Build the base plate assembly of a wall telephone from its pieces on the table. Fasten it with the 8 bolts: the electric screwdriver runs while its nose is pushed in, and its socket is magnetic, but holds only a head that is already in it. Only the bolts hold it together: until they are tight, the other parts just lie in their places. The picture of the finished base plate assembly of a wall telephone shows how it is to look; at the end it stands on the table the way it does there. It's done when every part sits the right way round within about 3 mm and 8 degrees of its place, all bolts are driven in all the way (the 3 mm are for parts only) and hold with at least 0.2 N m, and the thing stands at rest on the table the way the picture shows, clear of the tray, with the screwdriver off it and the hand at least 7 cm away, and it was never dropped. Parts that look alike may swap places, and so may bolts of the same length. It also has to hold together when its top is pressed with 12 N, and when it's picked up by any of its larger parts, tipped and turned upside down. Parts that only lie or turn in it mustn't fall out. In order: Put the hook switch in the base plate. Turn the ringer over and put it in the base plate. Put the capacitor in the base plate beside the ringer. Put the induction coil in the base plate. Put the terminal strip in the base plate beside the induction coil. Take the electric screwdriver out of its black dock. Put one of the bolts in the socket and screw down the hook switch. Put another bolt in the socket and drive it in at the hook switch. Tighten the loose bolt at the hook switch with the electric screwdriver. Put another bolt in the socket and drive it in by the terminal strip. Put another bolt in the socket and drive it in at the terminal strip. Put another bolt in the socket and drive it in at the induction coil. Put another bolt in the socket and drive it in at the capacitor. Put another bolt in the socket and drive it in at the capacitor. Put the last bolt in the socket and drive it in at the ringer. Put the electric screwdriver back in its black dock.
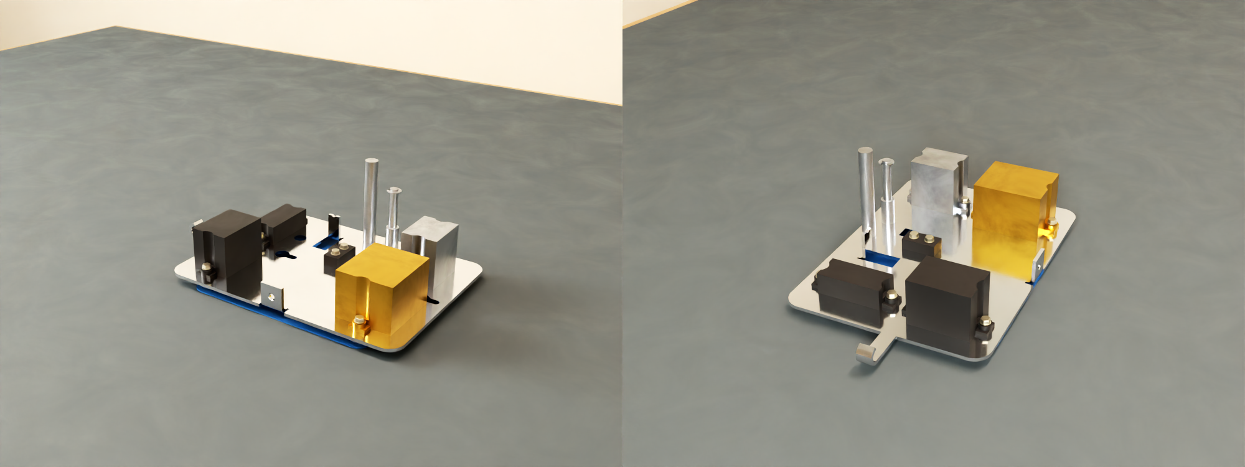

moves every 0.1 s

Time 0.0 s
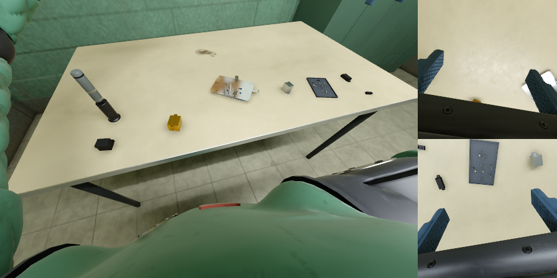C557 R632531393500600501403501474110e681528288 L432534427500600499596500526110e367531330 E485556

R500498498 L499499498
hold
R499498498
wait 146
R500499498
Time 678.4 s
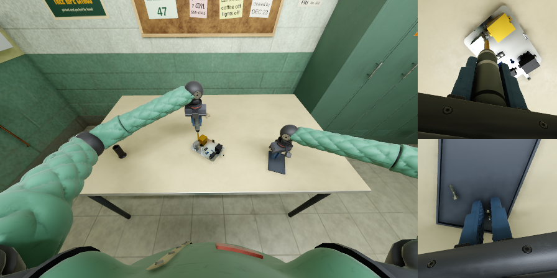C548 R599681372500600501401500485012e678582281 L480636399500600503600500501029e373607334 E499547

hold
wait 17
R499496500
R499493501
R499489503
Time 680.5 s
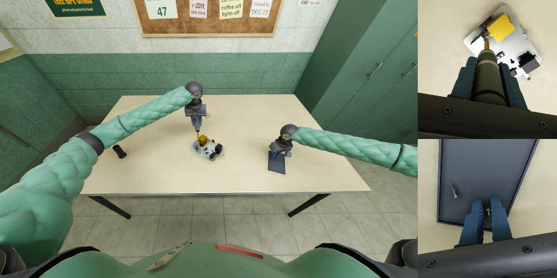C548 R599680372500600501401500485012e678582281 L480636399500600503600500501029e373607334 E499547

R499487506
R498486510500500499497
R498489510500500499509
R499491508
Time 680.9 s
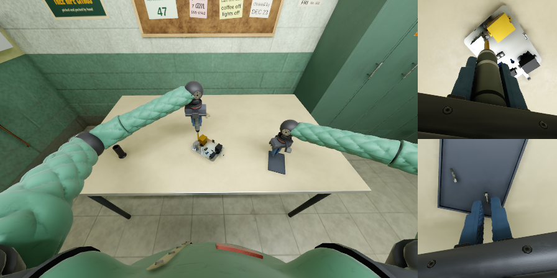C548 R599675376500600501401501485011e677582283 L480636399500600503600500501029e373607334 E499547

R500494504
R500496501500500500503
R499498499500500500503
R499499499500500500497
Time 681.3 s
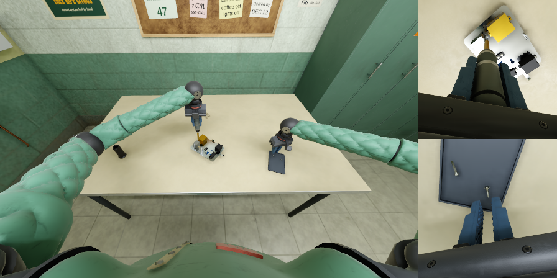C548 R599674377500600501401500485014e677581284 L480636399500600503600500501029e373607334 E499547

hold
R499498499
R499498499500500500497
hold
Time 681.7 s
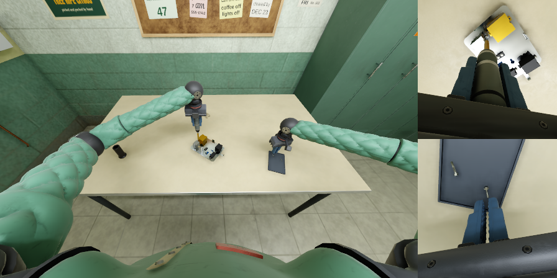C548 R599674377500600501401500485006e677581284 L480636399500600503600500501029e373607334 E499547

R499498499501500500504
hold
R500498499500500500500
hold
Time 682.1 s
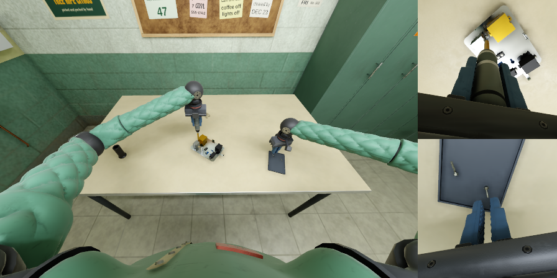C548 R599674377500600502401500485010e677581283 L480636399500600503600500501029e373607334 E499547

hold
hold
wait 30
R499500499
R498501499500502500500
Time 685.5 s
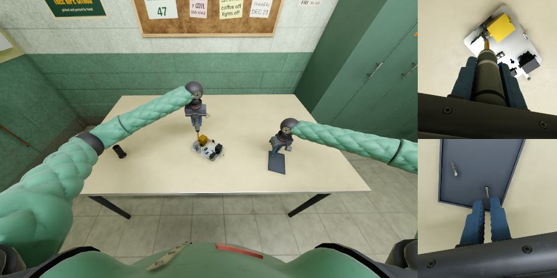C548 R599675377500600501401500485010e677582284 L480636399500600503600500501029e373607334 E499547

R498505498500504500500
R498508498500505500500
R499509498500504500500
R499508499500503500500
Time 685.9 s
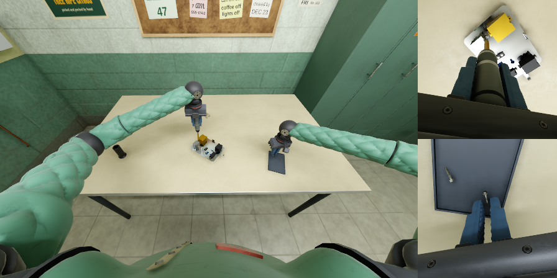C548 R599678377500600501400500491010e676583284 L480636399500600503600500501029e373607334 E499547

R499506499
R499504499
R499502499
R499501499
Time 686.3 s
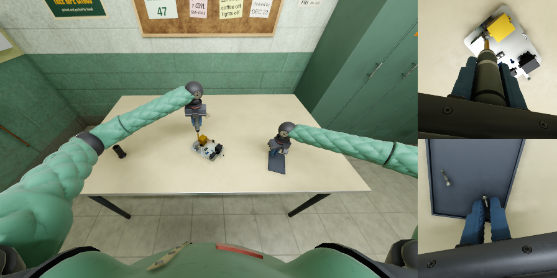C548 R598681377500600501400500492010e676584284 L480636399500600503600500501029e373607334 E499547

R499500499
hold
R500498499500501499497
hold
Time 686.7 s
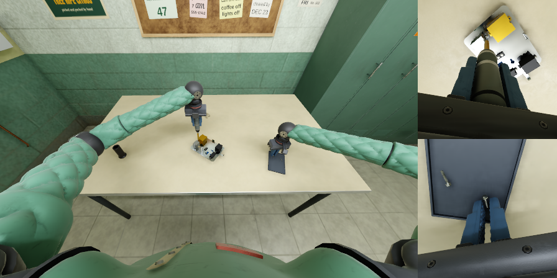C548 R599681377500600501400501493003e676585284 L480636399500600503600500501029e373607334 E499547

R499498499501500500500
R499498499501500500497
R499498499500500500500
hold
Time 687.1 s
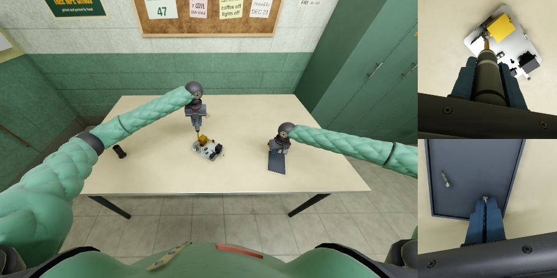C548 R598681377500600501400500493002e676585284 L480636399500600503600500501029e373607334 E499547

hold
hold
R500498499500500500509
hold
hold
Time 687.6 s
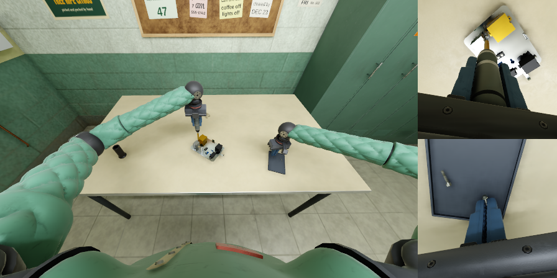C548 R599681377500600501400500493003e676585284 L480636399500600503600500501029e373607334 E499547

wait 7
R499498499 L501497499
R499496499 L506496499e507494507
R499491499 L515493500e511485514
R498486500 L526489503e521483520
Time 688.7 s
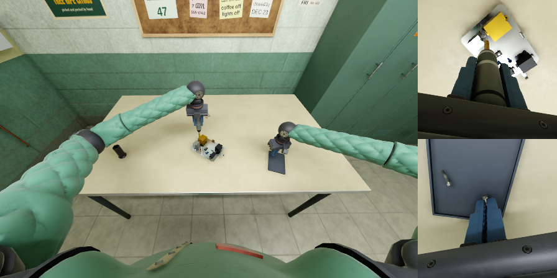C548 R599680377500600501400500493003e676584284 L483635399500600503600500501029e375604336 E499547

R492483501497503503500e496498510 L536487505
R482483504493507508500 L545486505
R470487508488512513500 L548485505e544487524
R458493512483516518500 L549484505e542475526
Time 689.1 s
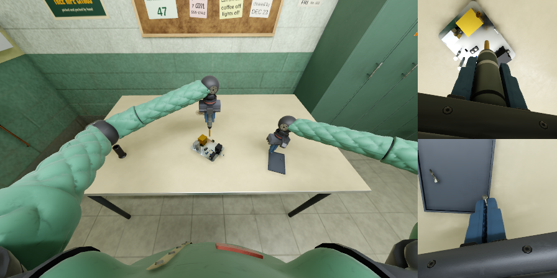C548 R592674379489599492401490503003e674584288 L501630402500600502600500501029e389599346 E499547

R451496515479518520500 L547483505
R447495517476519520500 L546486504e546489518
R445492518474519520500 L542489503
R443491518472518519500 L534492503
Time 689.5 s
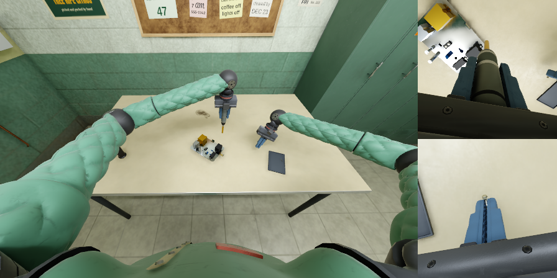C548 R570672387457584467412469537003e662594301 L520625404500600502600500501029e405592353 E499547

R445491517472516517500e456532537 L521496501
R446492516470514516500 L510498500
R447492516468513515500 L503499499
R447492515467511515500
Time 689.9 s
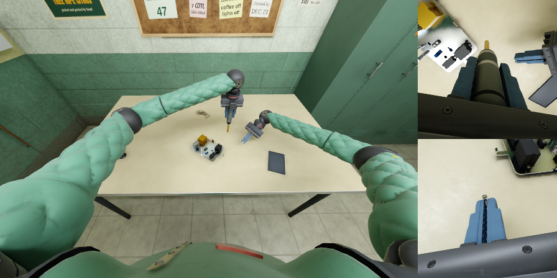C548 R551670393434557451428472564003e645607314 L526626404500600503600500501029e411593354 E499547

R449490517468508514500e442533531
R453491517469506513500
R462492515474504510500
R475494509482502506500
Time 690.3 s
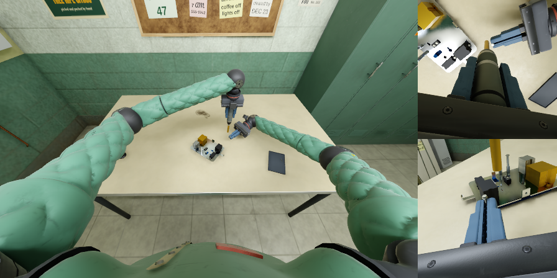C548 R530667401420513441440495580003e625619323 L527626404500600503600500501029e412592354 E499547

R487495505491501503500
R495497501497501502500
hold
R499499499500500500500
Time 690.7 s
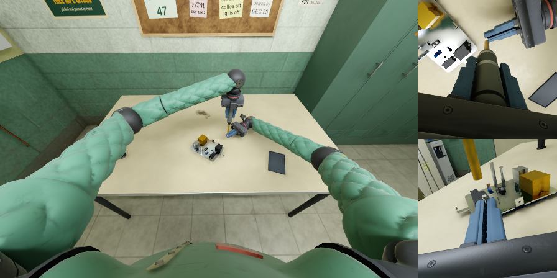C548 R526666403419505441441500581003e621621324 L527626404500600503600500501029e412592354 E499547

hold
hold
hold
hold
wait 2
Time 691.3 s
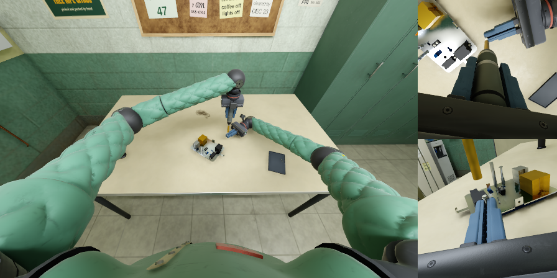C548 R526666403419505441441500581003e621621325 L527626404500600503600500501029e412592354 E499547

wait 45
L499498499
L499500499
L499503499
L499506499
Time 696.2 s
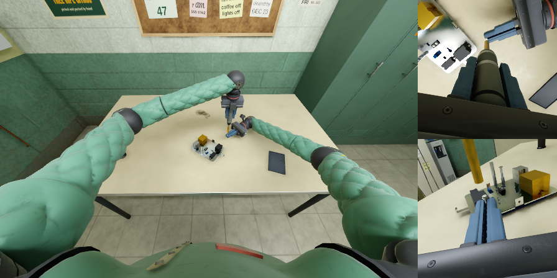C548 R526666403419505441441500581003e621621325 L527627404500600503600500501029e412593354 E499547

L499507499
L498506499
L498503499
L498501499
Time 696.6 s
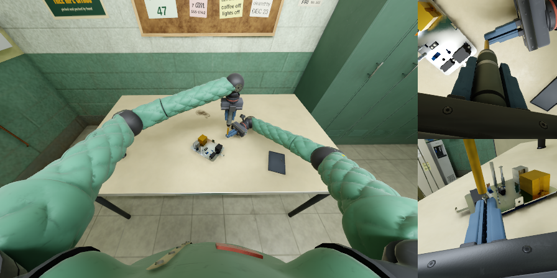C548 R526666403419505441441500581003e621621325 L527630404500600503600500501029e412595353 E499547

L499501499
L499502499
L499501499
L499501499
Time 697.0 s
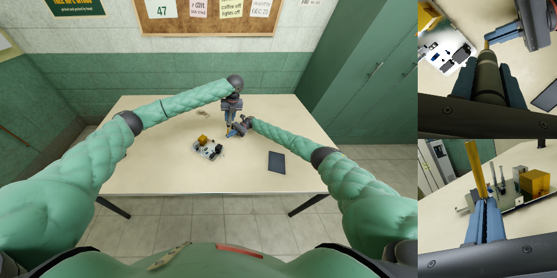C548 R526666403419505441441500581003e621621325 L527631404500600503600499501029e412595353 E499547

L499501499
L498502499
L498502498
R499497498500500500509 L499502498
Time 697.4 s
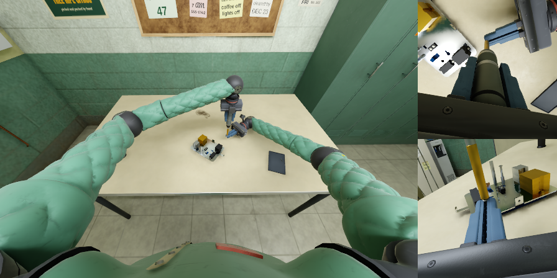C548 R526666403419506441441500581002e621621325 L526632404501600503600499501029e411596352 E499547

L499502498
L499503499
hold
hold
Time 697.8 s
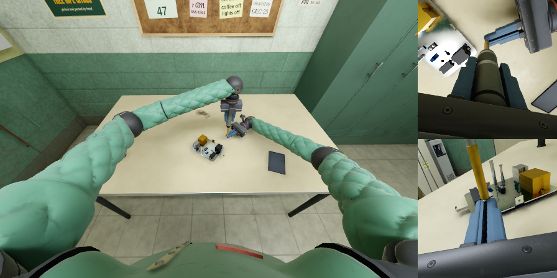C548 R526666403419506441441500581003e621621324 L526633404501600502600499501029e412596352 E499547

R499496499 L499501498
hold
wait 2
L499499498
L499498499
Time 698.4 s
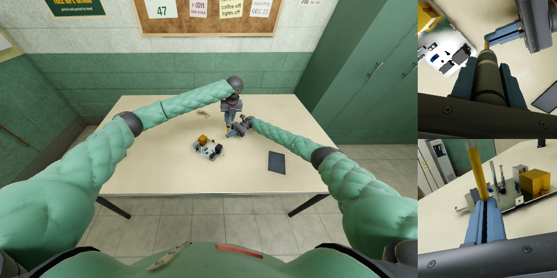C548 R526666403419506441441500581003e621621325 L526633404500600503600500501029e412596352 E499547

L499498499
L499498499
hold
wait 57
R499498499500500500514
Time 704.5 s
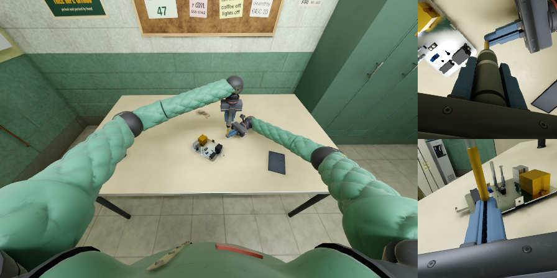C548 R526666403419506441441500581003e621621325 L526633404500600503600500501029e412596352 E499547

R499498499500500500508
hold
hold
R501498499 L499496499
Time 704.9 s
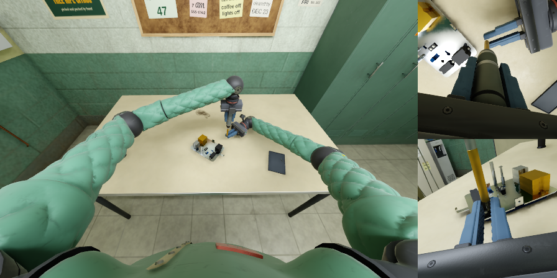C548 R526666403419505441441500581011e621621325 L526633404500600503600500501029e412596352 E499547

R503498501 L499494498
R506498504 L498491498e503495502
R510497507 L496487499
R512493507501500500500 L490484498
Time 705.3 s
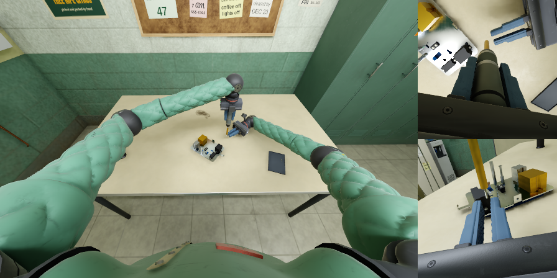C548 R530666406419505441441500581011e621621325 L526630404500600503600500501029e411595353 E499547

R511488505503500501500 L482487495
R511486501509499503500e500493506 L471491491
R513488496517498505500 L459495489
R515493490524497507500 L453498487e460503487
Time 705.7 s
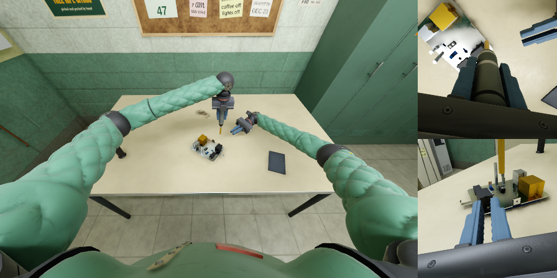C548 R535661406420511441440483578011e625617325 L512627401501600503600499501029e400594350 E499547

R517499486530495509500 L452499485
R519502485534494510500 L453501484
R520504487535492510500 L452504485
R521504487534491509500e513498491 L453505487
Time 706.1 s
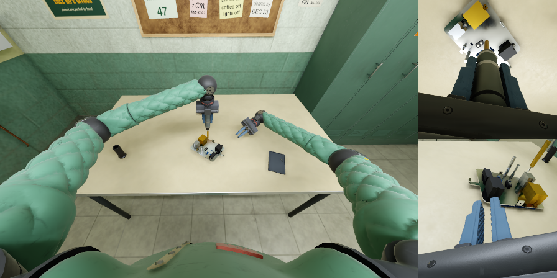C548 R543662401423528443439441554011e635617318 L493629395501600503600499501029e381596343 E499547

R520503487534489509500 L453504488
R520503486533487509500 L457504488e466499481
R520504486533486509500 L463506489
R521504487532485509500e513497490 L472509492
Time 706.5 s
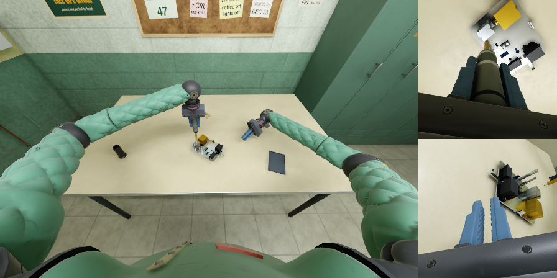C548 R551664396427543447442420514011e644615311 L478631391501600503600499501029e366596334 E499547

R522504487532483508500 L484512495
R522503488531482507500 L493512498
R522502487530481507500 L497508499
R521502486529479507500 L498503500
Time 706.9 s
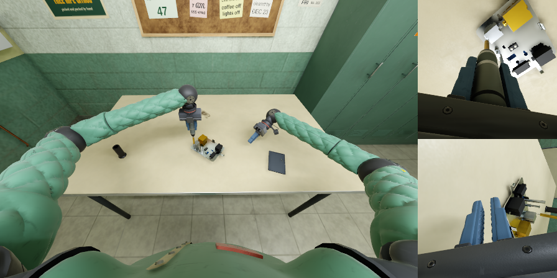C548 R562666390435560453457421457011e652612304 L473637391500600503600500501029e362597331 E499547

R521502488529478506500
R521504488529477506500e511494490 L499498499
R520504487526476505500
R520503487526475504500
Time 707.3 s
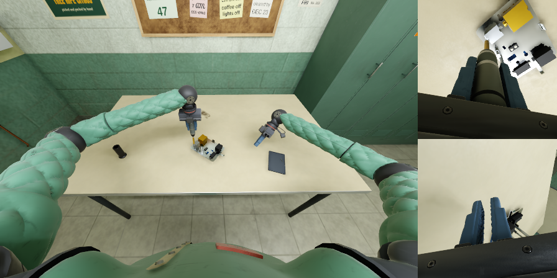C548 R571668385445573460485444418011e659609297 L473637391500600503600500501029e362598331 E499547

R520503487526474503500
R522502487524473503500 L499498499
R521501487523472502500
R521500487522471501500
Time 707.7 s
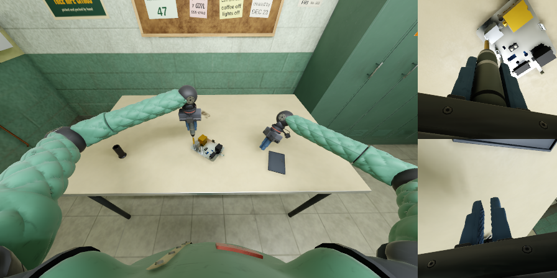C548 R580670380456584469523477405011e665605289 L473637391500600503600500501029e362598331 E499547

R523501487521470500500
R522501487519470500500e511488489
R522501487519469499500
R522500487518468499500
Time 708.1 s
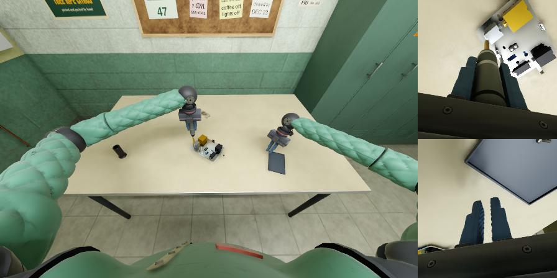C548 R589671375467591476558500419011e672599282 L473637391500600503600500501029e362598331 E499547

R521501487517467498500
R521501488515468497500
R521501487514467495500
R521501487513466495500
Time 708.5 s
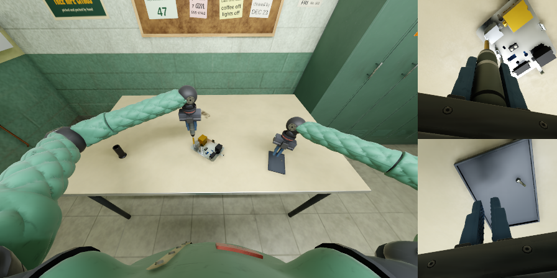C548 R599673370483598487592511462011e677594275 L473637391500600503600500501029e362598331 E499547

R521500487512466494500
R520501487511467493500
R518501488509469493500
R515500490506475494500
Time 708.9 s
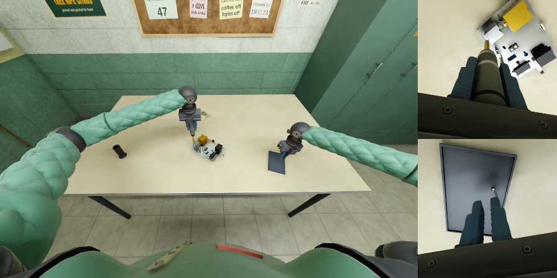C548 R607673366495600495600506504011e681588269 L473637391500600503600500501029e361598331 E499547

R509499494504483496500
R505500498502492498500
R501499499501497499500
hold
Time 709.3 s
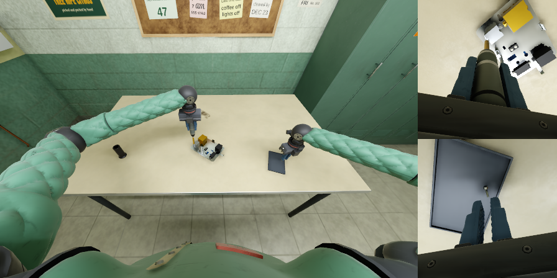C548 R610674365499600499598501520011e682586267 L473637391500600503600500501029e361598331 E499547

hold
hold
hold
hold
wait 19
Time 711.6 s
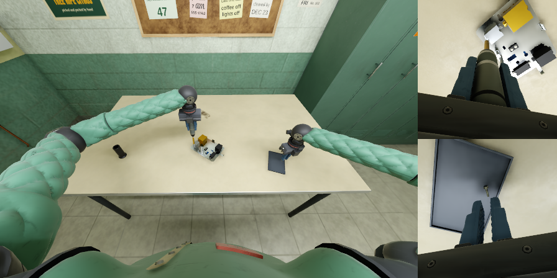C548 R610674365499600499598501520011e682586266 L473637391500600503600500501029e361598331 E499547

hold
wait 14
L499499498
L499501498
L499503498
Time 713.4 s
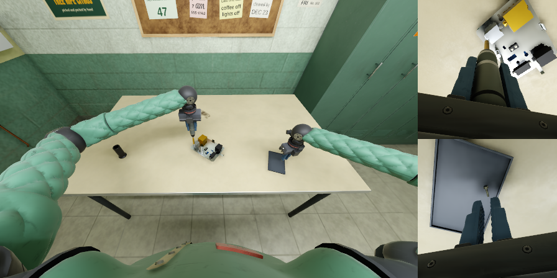C548 R610674365499600499598501520011e682586266 L473637391500600503600500501029e361598331 E499547

L499503499
L499503498
L499504498
L499504498
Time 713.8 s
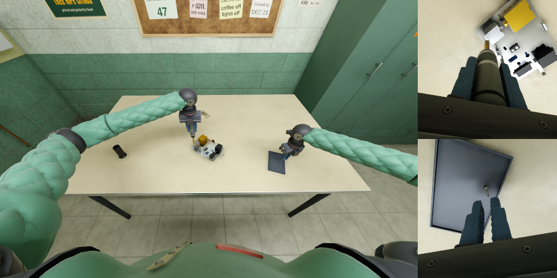C548 R610674365499600499598501520011e682586266 L473640391500600503600500501029e361599331 E499547

L500504499
L500503499
L500504499
L499503499
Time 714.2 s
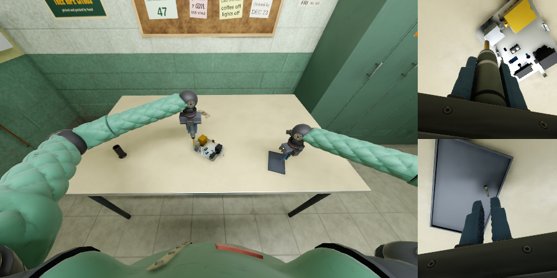C548 R610674365499600499598501520011e682586266 L473642391500600503600500501029e362600330 E499547

L499503499
L499502500
L499502500
L499501499
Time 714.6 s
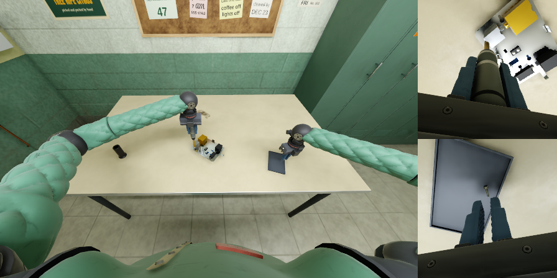C548 R610674365499600499598501520011e682586267 L473644391500600503600500501029e362601330 E499547

L499501499
L499501499
L499501499
L499501498
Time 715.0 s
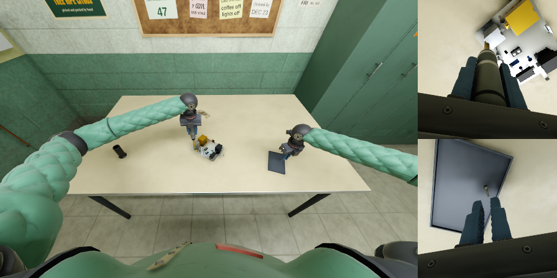C548 R610674365499600499598501520011e682586267 L473646391500600503600500501029e362602330 E499547

L499501499
hold
hold
hold
hold
L499500499
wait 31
L500498499
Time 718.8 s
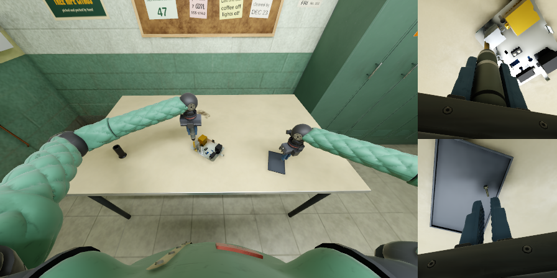C548 R610674365499600499598501520011e682586267 L473646391500600502600500501029e362602330 E499547

L500497499
L500495498
hold
L499497498
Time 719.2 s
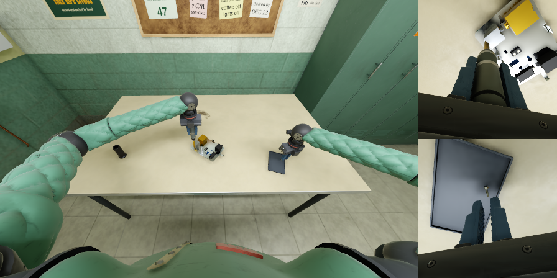C548 R610674365499600499598501520011e682586266 L473645391500600503600500501029e362602330 E499547

L499500499
L499501499
hold
L500500499
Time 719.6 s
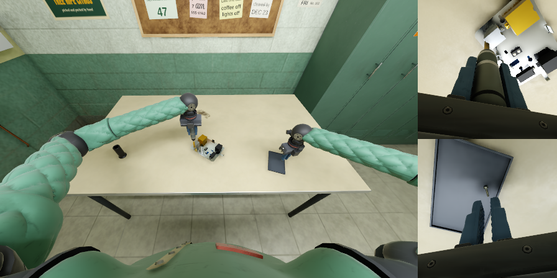C548 R610674365499600499598501520011e682586267 L473646391500600503600500501029e362602330 E499547

hold
hold
L499500499
hold
